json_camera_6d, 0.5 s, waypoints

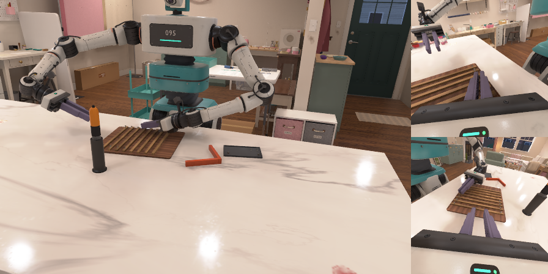R -474 -83 1249, 88 46 13, -6 36 -93, 25. L -268 -52 1363, -86 8 51, 46 -31 83, 6. Base. Camera 495, 4 -93 -37
{"right": {"position": [-0.474, -0.083, 1.249], "rotation": [0.471, -0.811, -0.347, -0.058, 0.364, -0.929], "gripper": 0.025}, "left": {"position": [-0.268, -0.052, 1.363], "rotation": [-0.229, -0.946, -0.231, 0.459, -0.314, 0.831], "gripper": 0.006}, "base": [0.000, 0.000, 0.000]}

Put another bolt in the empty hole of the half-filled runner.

{"right": {"position": [-0.474, -0.083, 1.249], "rotation": [0.472, -0.811, -0.347, -0.058, 0.365, -0.929], "gripper": 0.025}, "left": {"position": [-0.268, -0.050, 1.364], "rotation": [-0.229, -0.946, -0.231, 0.459, -0.314, 0.831], "gripper": 0.000}, "base": [0.000, 0.000, 0.000]}
